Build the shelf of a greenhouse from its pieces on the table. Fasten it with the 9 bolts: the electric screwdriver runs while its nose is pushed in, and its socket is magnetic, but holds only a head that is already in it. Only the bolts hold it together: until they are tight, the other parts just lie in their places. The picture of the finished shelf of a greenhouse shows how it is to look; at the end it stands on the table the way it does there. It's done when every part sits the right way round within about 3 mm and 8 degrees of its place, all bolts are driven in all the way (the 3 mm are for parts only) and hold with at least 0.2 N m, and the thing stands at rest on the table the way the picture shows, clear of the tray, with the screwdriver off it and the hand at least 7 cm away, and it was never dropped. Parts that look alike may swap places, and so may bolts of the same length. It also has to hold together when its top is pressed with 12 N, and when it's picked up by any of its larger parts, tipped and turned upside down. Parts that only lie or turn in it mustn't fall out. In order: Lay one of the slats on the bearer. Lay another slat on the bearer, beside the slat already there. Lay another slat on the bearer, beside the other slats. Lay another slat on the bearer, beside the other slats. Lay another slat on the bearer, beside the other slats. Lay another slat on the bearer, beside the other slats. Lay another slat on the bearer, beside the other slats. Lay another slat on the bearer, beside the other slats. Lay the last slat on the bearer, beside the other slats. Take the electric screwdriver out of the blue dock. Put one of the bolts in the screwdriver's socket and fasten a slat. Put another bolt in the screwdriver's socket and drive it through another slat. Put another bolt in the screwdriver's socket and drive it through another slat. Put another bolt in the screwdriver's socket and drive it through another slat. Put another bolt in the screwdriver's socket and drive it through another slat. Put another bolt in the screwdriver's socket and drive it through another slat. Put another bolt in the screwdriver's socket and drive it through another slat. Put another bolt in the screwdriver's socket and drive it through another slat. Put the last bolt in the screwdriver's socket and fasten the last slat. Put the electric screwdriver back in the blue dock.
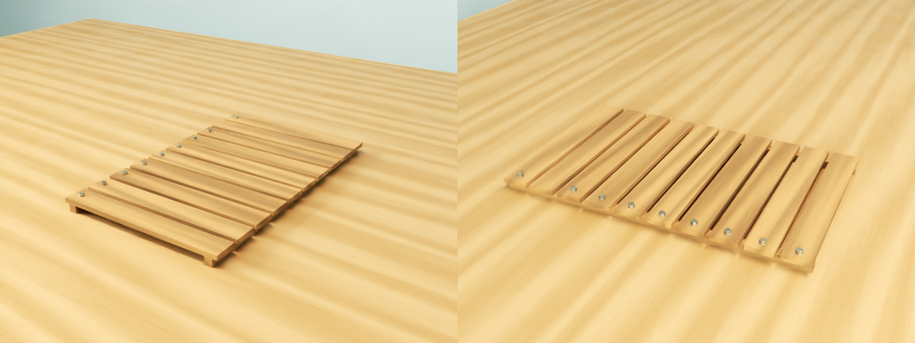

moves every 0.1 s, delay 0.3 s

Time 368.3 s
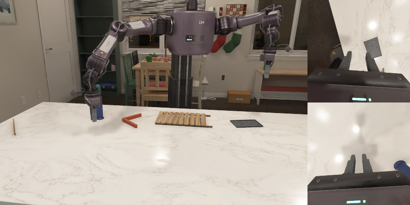C517 R423613536499600500448499585018e449505596 L655565582499600499464499407038e683480648

B490460501
B488455501
R500499501 B487450500
B486446500
B485444500
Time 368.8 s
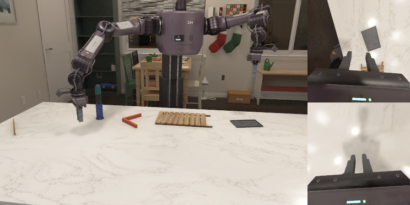C517 R404613536500600500448500585018e432505596 L636565582500600499464499407038e666480649

B484442500
B484439500
B484438501
B484439501
B484440500
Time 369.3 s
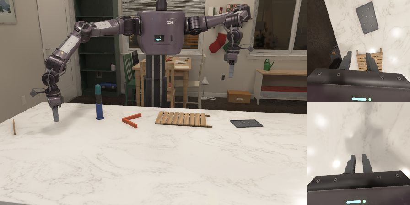C517 R376613536500600500448500585018e401505597 L607565582500600499464499407038e635479649

B485441500
B485443501
B486447501
B487451500
B489456500
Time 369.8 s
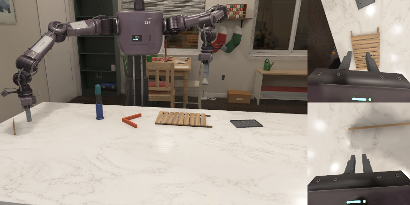C517 R341613536500600500448500585018e366505596 L572565583500600499464499407038e600480650

B490460500
B491466500
B492472500
B494479501
B496485500
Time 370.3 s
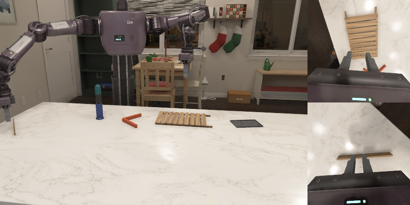C517 R312613536500600500447500585018e339505596 L543565583500600499465499406038e573480650

B498492500
hold
hold
hold
hold
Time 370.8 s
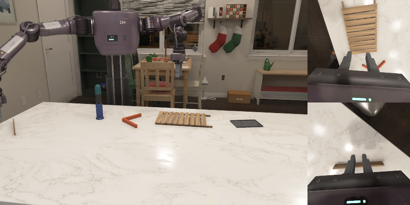C517 R303613536500600500447500585018e328505597 L534565583500600499465499406038e562480650

hold
hold
hold
hold
hold
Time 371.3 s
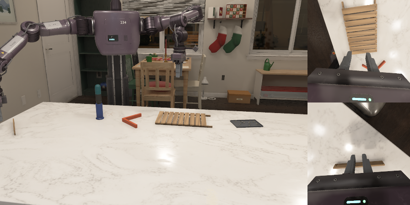C517 R304613536500600500447500585018e329505596 L535565583500600499465499406038e562479650

hold
hold
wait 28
R503499501500495500500
R506500501500486500500
R510501501500475500500e500502500
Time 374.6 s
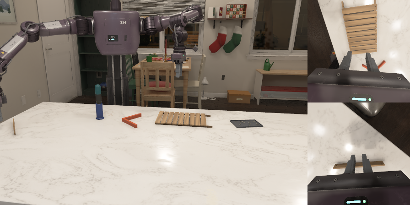C517 R304613536500600500447500585018e329505596 L535565583500600499465499406038e562480650

R513502502500466500500 Le499500497
R514502502500461500500e500500501
R516501501499459500500 Le499497497
R515502503500459500500e500503501
R516501500499459500500
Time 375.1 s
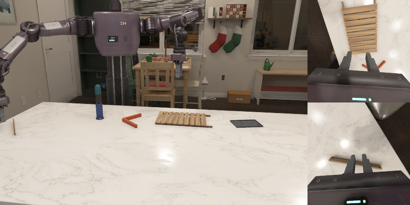C517 R307615536500600501421499562018e328504597 L535565583500600500465500406038e562480650

R514504503500459500500
R515501500500459500500
R514501500500464500500
R511501501500473500500e502505498
R507505502500484500500
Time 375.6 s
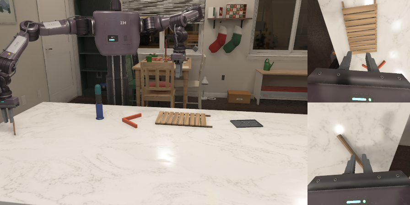C517 R314616536500600500400500496018e327504598 L535565583500600500465500406038e562480650

R502512503500494500500
R501514501
R499511500
R497506499
R496502497
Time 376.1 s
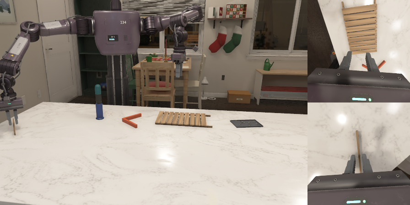C517 R320619536500600500415500448018e328505597 L535565583500600499465499406038e562479650

R495501497
R495500498500500500505
R497500499
R498502501500500500513
R500503502
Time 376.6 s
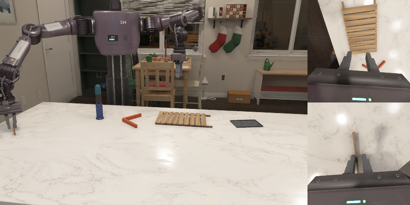C517 R318624535500600500415500448018e331508594 L535565583500600499465499406038e562479650

R501504501500500500518
R500504500
R500503501
R500503501
R500503501499500500495
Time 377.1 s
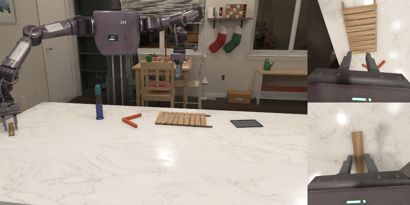C517 R317625534500600500415500448036e333510593 L535565583500600499465499406038e562479650

R501502502
hold
hold
R500500501500500500495
hold
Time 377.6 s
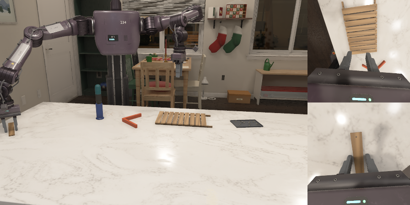C517 R317628534500600499415500448035e333512593 L535565583500600499465499406038e562479650

R501500501500500501495
hold
hold
hold
hold
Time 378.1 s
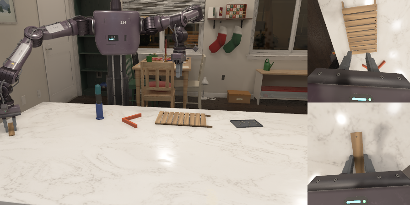C517 R317628534500600500415500448026e333512593 L535565583500600499465499406038e562479650

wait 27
R500498501
R500493501
R502485502
R506475503500501500500
R512468504500502500500
R521463507500503501500
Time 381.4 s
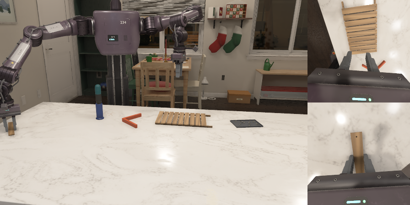C517 R317626534500600500415499448026e333511593 L535565583500600499465499406038e562479650

R529462510500504501500
R534463511500505501500
R535463510499505501500
R535463509499505502500
R535463510500505502500
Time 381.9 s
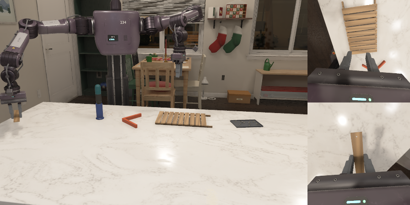C517 R327608537498600499412498453026e324501601 L535565583500600499465499406038e562479650

R536464509500505501500
R537465509500505501500
R538464510500505502500
R537464510500505502500
R534467509500505501500e509481487
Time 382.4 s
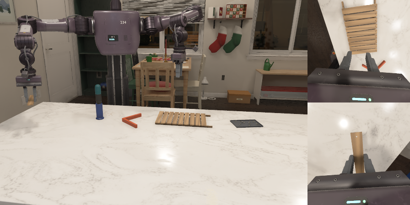C517 R344590542496600497408495460026e320496608 L535565583500600499465499406038e562479650

R533471510500505501500e512471486 Le499500498
R536476510500505502500e516471483
R540480512500506502500e520475479
R546487513500507502500e526472475
R549496514500507502500
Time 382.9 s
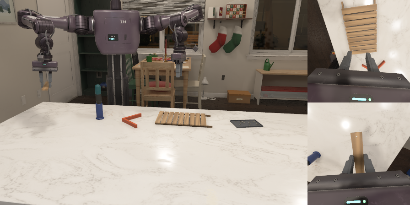C517 R365571547492600497405491470026e323488604 L535565583500600499465499406038e562479650

R550498515500507502500e537477473
R550498515500507502500e541476473
R549498515499507502500e545477476
R548500515500507502500
R548500515500507502500e548490479
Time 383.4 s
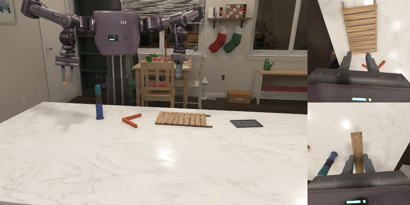C517 R391566555487599498402486483026e337475592 L535565583500600499465499406038e562479650

R548500515500508502500e552486484
R549500514500508502500
R550500514500507502500e555493490
R549501515500507502500e556492495
R547500515500507502500
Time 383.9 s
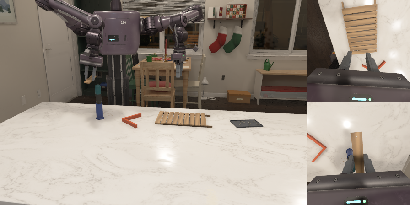C517 R417567563481598499402481497026e363465581 L535565583500600499465499406038e562479650

R545500515500507502500e548504499
R541500513500506501500e547498506
R530499509500504501500
R518498505500503501500
R508499503
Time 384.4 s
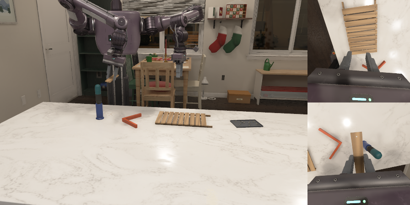C517 R444567572477597502403477510026e392464579 L535565583500600499465499406038e562479650

hold
hold
hold
hold
hold
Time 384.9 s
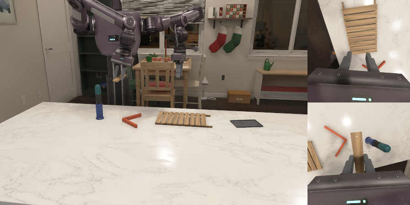C517 R452567573476597503404475513026e403463582 L535565583500600499465499406038e562479650

hold
hold
B501503500
B503508500
B505514500
B507521499
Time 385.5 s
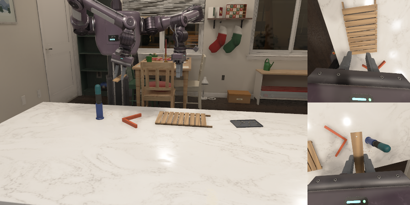C517 R452567573476597503404475513026e403463581 L535565583500600499465499406038e562479650

B509527499
B512533500
B514538500
B515543499
B516547499
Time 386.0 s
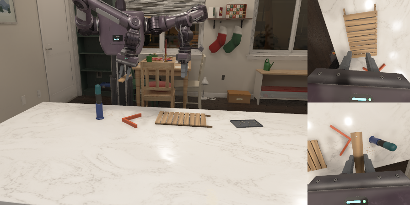C517 R460567573476597503404476513026e412463581 L544565582500600499465499407038e572479649

B518551499
B519554499
B520556499
B520558499
B520559499
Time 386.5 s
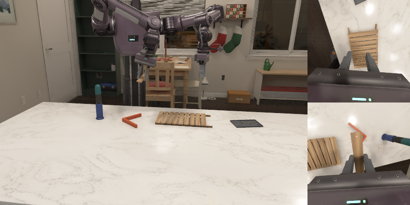C517 R486567570476597503404476513026e438463579 L570565580500600499464499407038e597479647

B521559499
B521559499
B520558499
B519556499
B519553499
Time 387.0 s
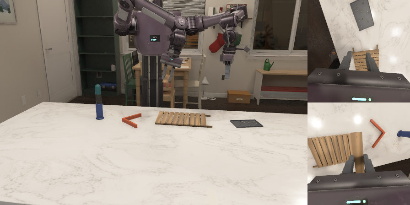C517 R520567567476597503404475514026e471463576 L603565577500600499464499407038e631479643

B518550499
B516546499
B514541499
B513537500
B511532500
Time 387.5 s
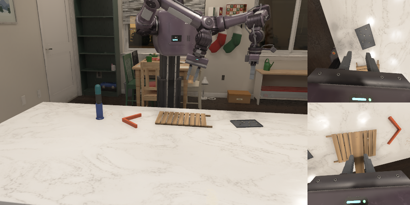C517 R549567565476597504404475514026e502463573 L632565573500600499464499407038e663479639

B509525500
B507519499
B505513499
B502506500
hold
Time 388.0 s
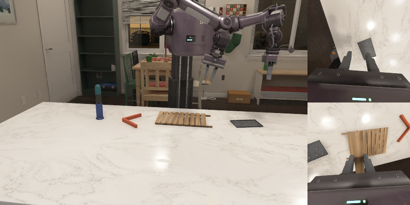C517 R572567562476597504404475514026e522463571 L655565571500600499463499407038e683479637

hold
hold
hold
hold
hold
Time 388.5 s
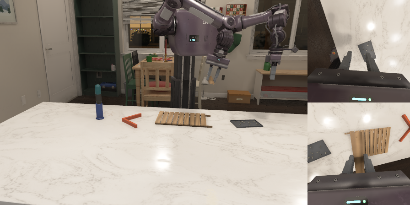C517 R574567562476597504404476514026e526463570 L658565571500600499463499407038e687479637

hold
hold
hold
hold
hold
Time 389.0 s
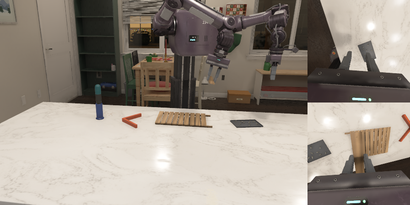C517 R575567562476597504404475514026e526463571 L659565571500600499463499407038e687479637

hold
hold
hold
hold
hold
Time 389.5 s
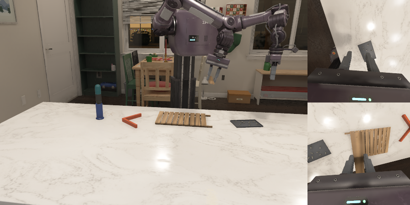C517 R575567562476597504404475514026e526463571 L659565571500600499463499407038e687479637

R499503501
R499510501
R500522502
R500535502
R501544503
R502549504
R503551504
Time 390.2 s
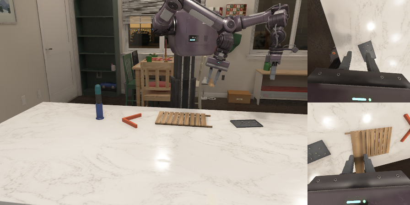C517 R575572562476597504404475514026e528466569 L658565571500600499463499407038e687479637

R503551504
R502550504e511541497
R502547505499499499500e505548497
R501540504
R500529502
